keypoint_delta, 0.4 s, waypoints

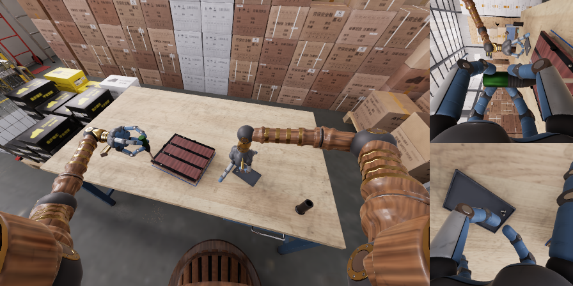R 141 792 473, 0 100 0, -64 0 77, 13, tips 0 -16 163, 143 0 160, 0 16 163, -146 0 158. L -365 608 509, 98 0 -17, -13 68 -72, 38, tips 0 31 176, 30 2 176, -1 -28 176, -28 -2 176. Base. Head 0 50. Camera 836, 0 77 64, 100 0 0

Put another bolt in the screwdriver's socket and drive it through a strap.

R500500500503500496497500503t500500500i503500497m500500500r500500499 L501504500502491511498511490t497479488i469480480m519531479r529520481 B500500500 E499501
